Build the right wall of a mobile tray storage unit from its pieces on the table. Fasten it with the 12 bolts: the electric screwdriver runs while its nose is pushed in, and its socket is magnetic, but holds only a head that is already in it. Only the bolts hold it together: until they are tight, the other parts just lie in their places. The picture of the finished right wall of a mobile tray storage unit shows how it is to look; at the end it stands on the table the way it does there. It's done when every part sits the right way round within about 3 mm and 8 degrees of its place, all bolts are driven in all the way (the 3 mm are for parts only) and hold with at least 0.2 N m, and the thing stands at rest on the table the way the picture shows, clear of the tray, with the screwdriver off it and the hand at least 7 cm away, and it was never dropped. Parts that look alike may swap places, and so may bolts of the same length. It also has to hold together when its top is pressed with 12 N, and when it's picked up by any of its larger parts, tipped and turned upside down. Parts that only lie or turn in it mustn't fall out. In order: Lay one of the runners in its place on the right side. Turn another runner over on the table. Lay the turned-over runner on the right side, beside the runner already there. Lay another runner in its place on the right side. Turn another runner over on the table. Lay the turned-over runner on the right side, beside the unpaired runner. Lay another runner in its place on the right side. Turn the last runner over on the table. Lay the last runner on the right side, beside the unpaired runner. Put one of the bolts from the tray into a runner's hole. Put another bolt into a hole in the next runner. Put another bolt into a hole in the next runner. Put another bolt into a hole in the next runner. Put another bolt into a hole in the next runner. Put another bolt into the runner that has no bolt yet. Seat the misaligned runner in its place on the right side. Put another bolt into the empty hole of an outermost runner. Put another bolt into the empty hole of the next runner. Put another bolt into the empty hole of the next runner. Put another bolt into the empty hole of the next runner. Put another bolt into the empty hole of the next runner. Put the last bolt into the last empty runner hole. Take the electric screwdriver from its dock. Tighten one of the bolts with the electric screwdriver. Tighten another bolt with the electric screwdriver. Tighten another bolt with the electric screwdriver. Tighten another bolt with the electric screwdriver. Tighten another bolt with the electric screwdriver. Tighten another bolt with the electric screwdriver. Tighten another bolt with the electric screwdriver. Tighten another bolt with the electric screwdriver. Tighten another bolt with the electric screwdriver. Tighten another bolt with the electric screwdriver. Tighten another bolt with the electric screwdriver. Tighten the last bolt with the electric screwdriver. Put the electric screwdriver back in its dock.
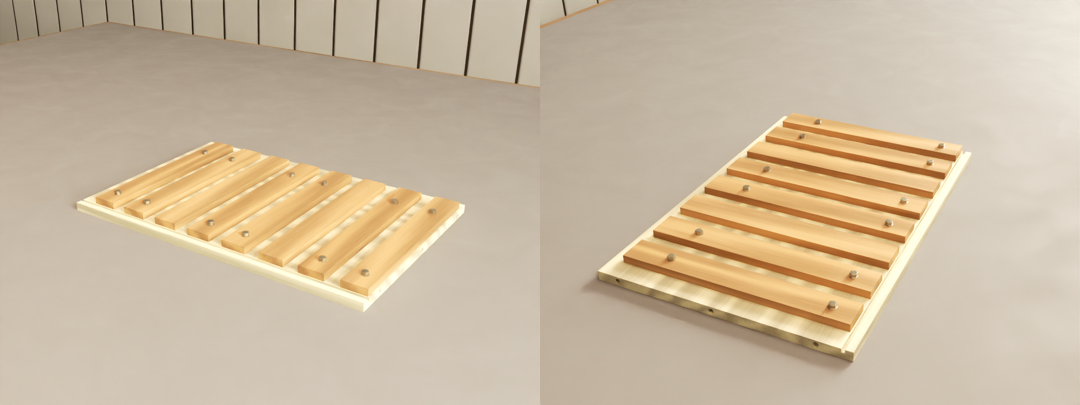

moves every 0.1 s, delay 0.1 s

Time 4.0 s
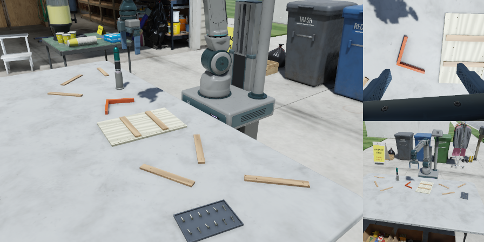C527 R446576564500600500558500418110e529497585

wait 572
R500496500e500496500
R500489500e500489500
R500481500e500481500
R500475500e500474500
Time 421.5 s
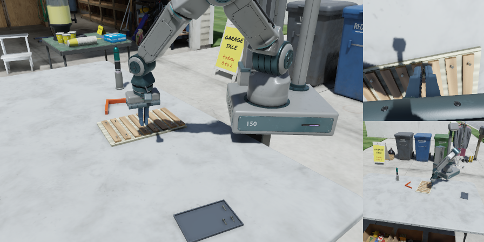C527 R463625496493598517407500463006e523507453

R480502549512501505500
R480502549512501505500
R480500549512501505500
R481503545512501505500
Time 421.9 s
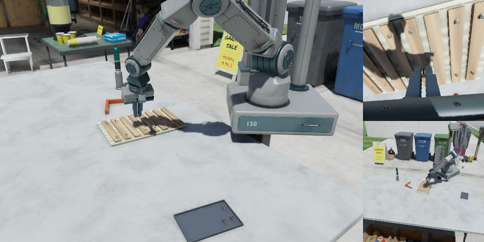C527 R455626516487593534407500464006e515515454

R485512536511501504500
R490519524509501503500
R495518511505500502500
R498512503
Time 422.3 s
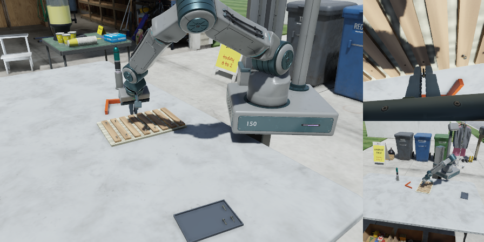C527 R450632527483588545406500465006e509524453

hold
hold
R501500500
hold
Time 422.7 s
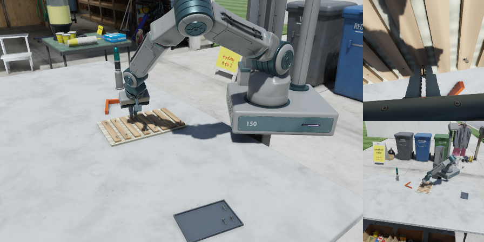C527 R450633528483588545406500465006e508525454

R500500500
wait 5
R500501501500500501500
R500502501
R501503501
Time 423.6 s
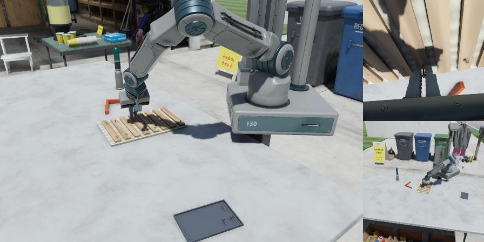C527 R450634528482588545406499465006e508525454

R501503500
R500504499
R500503499
R500503500
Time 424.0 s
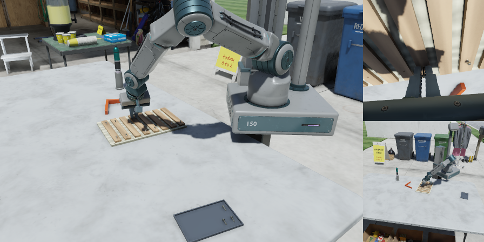C527 R450635528482588545406499465006e507526454

R500502500
hold
hold
hold
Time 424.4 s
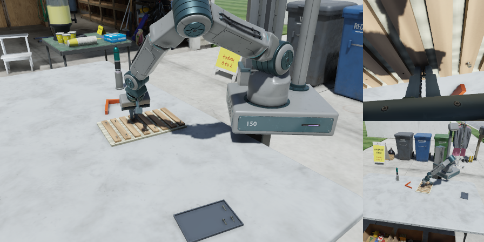C527 R450636528482587545406499465006e507526454

hold
hold
R500500500500500500515
R500500500500500500505
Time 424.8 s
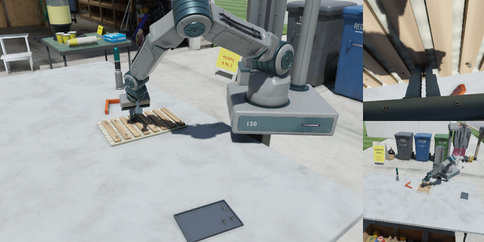C527 R450636528482588545406499465009e507526454

hold
hold
hold
hold
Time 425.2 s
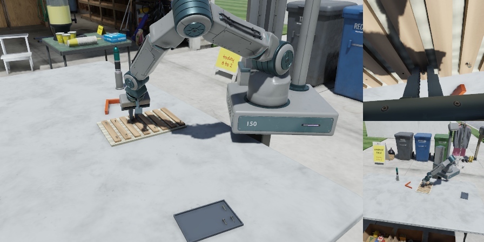C527 R450636528482588545406499465011e507526454

hold
hold
hold
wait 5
R501495499
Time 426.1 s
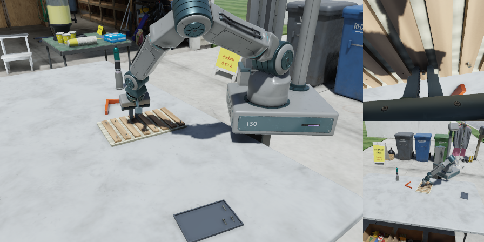C527 R450636528482588545406499465011e507526454

R503485496498500499500
R508479487495500498500e514483495
R516481473491500496500
R522488460489500495500
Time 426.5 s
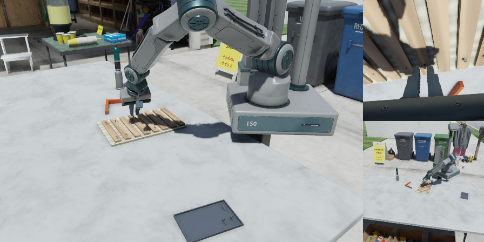C527 R454629522485591539406499465011e512519453

R526494454488500494500
R527499452487501493500
R527501452487501493500
R527501454487500494500
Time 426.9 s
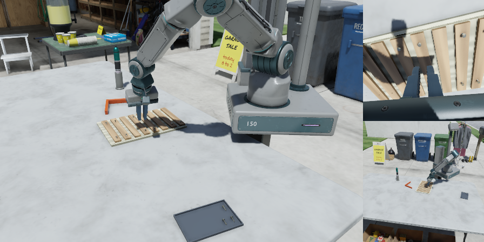C527 R464628502493597522406501465011e521510452

R528499453487500494500
R528498454487501494500
R528500454487501494500
R528501455487500494500
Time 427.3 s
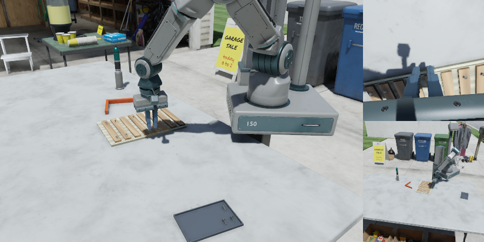C527 R476627483501600504406503465011e527503453

R527500456486500493500
R527499455486500493500
R527499454487501494500
R527499453487501494500
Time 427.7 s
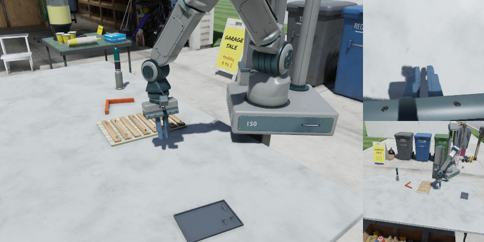C527 R488627464510598485406504465011e531498456

R527499454487501494500
R526499455487501494500
R527499454487501494500
R527500454487501494500
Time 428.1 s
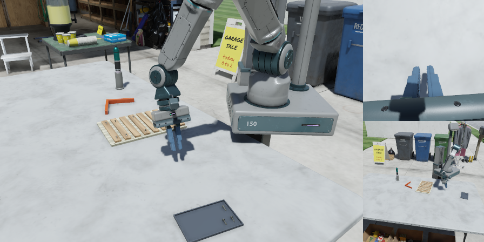C527 R499627445518593468406506465011e533496457

R528500454487501494500
R528500454486501494500
R528500453486501494500
R527499454487501494500
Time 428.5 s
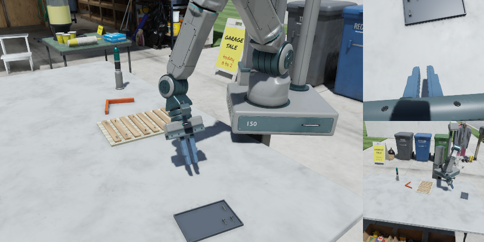C527 R511627425525583450406508465011e532498456

R527499455487501494500
R527499455487501494500
R526500456487501494500e498513485
R524505461488501494500
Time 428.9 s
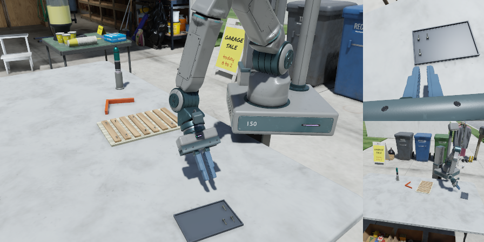C527 R522626406531570436407510465011e531502451

R519515470490502495500
R512520482492501497500
R505518492
R501512498
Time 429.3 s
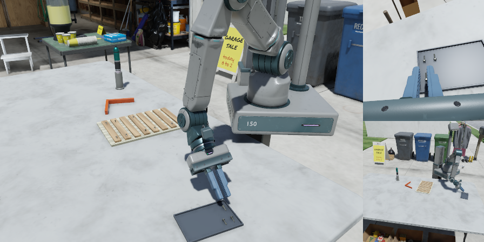C527 R528633397534561429407510465011e527511445

hold
hold
hold
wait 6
R500502500500499500500
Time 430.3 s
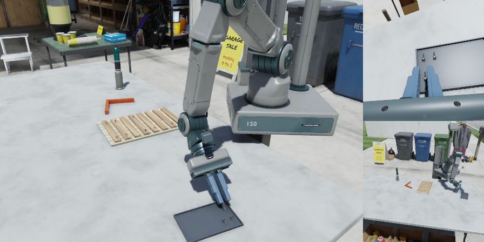C527 R528634397534561429407510465011e526512444

R500506500500496500500
R499507500500495500500
R499506500
R500505501
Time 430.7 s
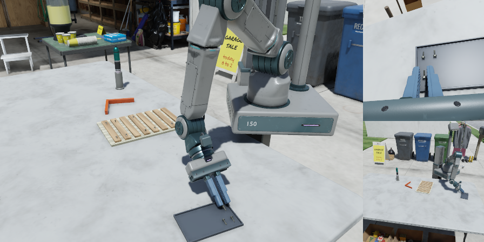C527 R528637397537561430409510461011e525515443

R501504501
hold
R500501500
hold
hold
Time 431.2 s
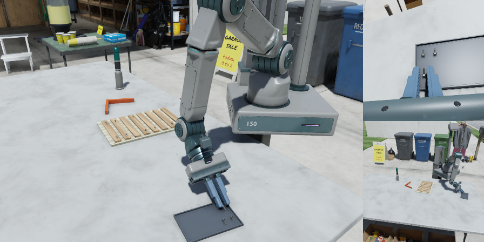C527 R528638398537561430409510461011e524516443

hold
R500500500500500500489
hold
hold
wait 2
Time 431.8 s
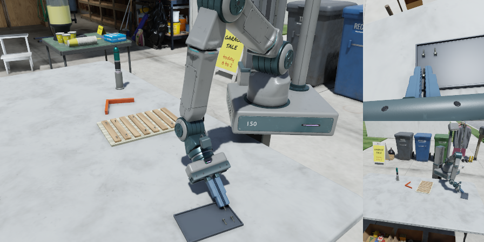C527 R528638398537561430409510461006e524516443

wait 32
R500491501501500500500
R498480503502500501500
R492472513505499503500
R485471525508499504500
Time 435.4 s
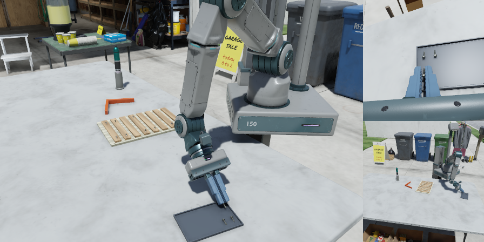C527 R527632399537563431409510461006e528508446

R478480535511499505500
R474491543512499506500
R471499545513499507500
R470500545513499507500
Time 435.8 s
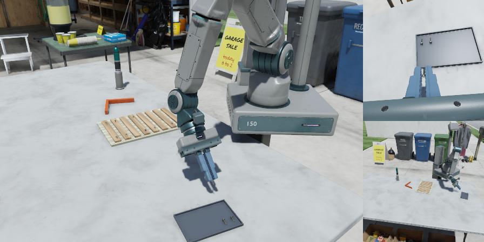C527 R518626414532575443408509461006e532499454

R471500545513499506500
R472499546513500506500
R472499547513500507500
R472499547514499507500
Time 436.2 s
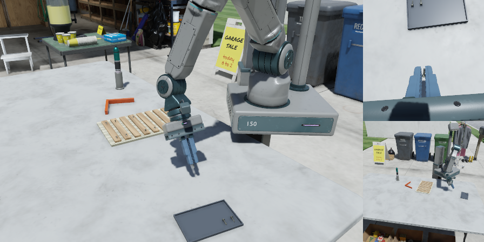C527 R506625433524587458408507462006e533496457

R473500547514499507500
R474500548514499507500
R475499549514500507500
R476499549514500507500e500503494
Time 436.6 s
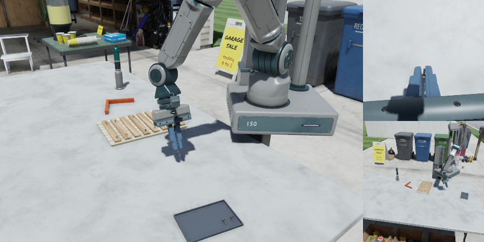C527 R495625453516596475408505462006e533495458

R477500549514500506500
R476500549514500506500
R476501550514500507500
R477501550514500507500
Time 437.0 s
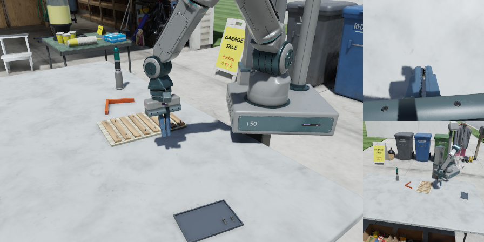C527 R484625474507600494407504464006e531498456

R478501549514500506500
R478502549513500506500
R478501550513500506500
R479500551512500506500
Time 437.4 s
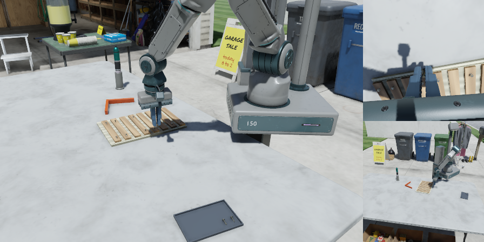C527 R475625495498599513407502464006e526502455

R480500550512500506500
R481500550513500506500
R480500550513500506500
R479501549512500506500
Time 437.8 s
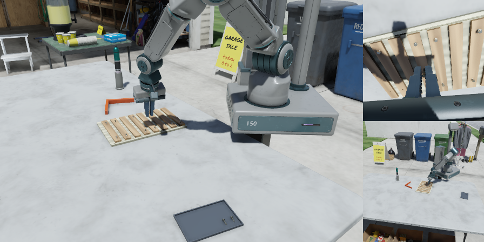C527 R467625516490595531406501465006e518508457

R481509541511500505500
R485518530510500504500
R491520516507500503500
R496516507
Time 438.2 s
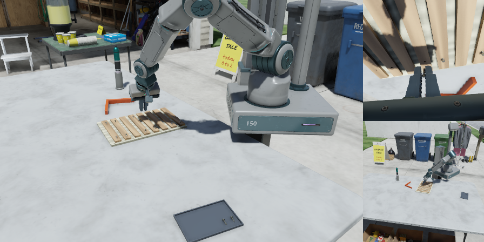C527 R459630531484588544406500465006e510518458

R500509502
hold
hold
hold
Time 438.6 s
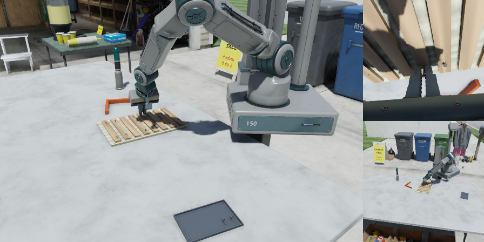C527 R459633532483588545406500465006e509519459

R500500500
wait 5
R500501500502500497500
R500501501503500494500
R500502500503500494500
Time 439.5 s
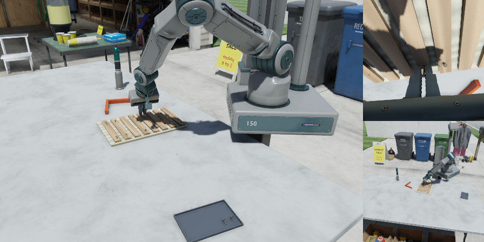C527 R459634532485587546406503465006e508522455

R500503501
R500504501
R500503500
R500503499
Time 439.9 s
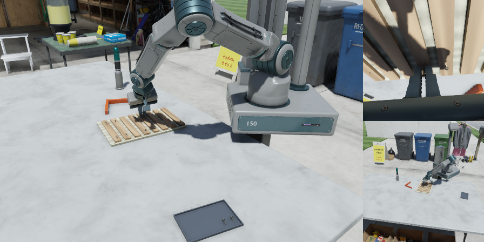C527 R459635533489587548407507465006e508525454

hold
R500503499
hold
hold
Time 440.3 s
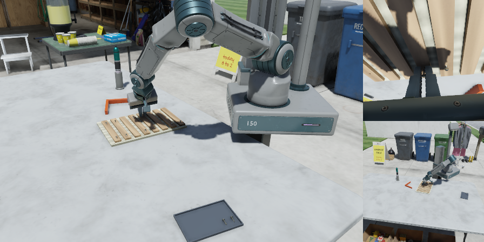C527 R459635532488587549407507465006e508526453

hold
hold
hold
R500502499
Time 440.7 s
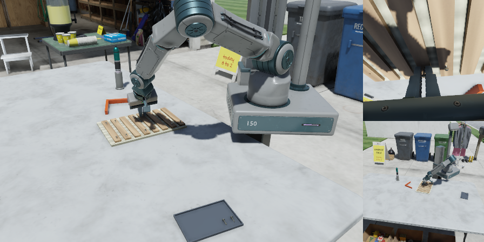C527 R459635532488586549407507465006e508526453

R500501499
R500500499
R499499499
R500500499
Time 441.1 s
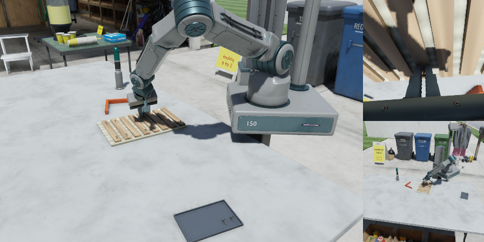C527 R459635532489587548407507465006e508525453

hold
R500502500
hold
R500502499
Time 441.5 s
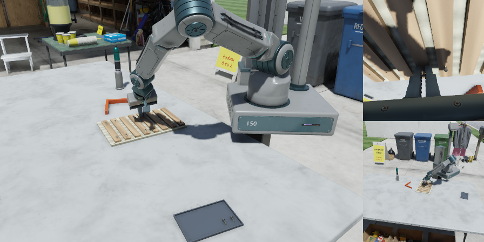C527 R459635532489587548407507465006e508526453

hold
hold
hold
hold
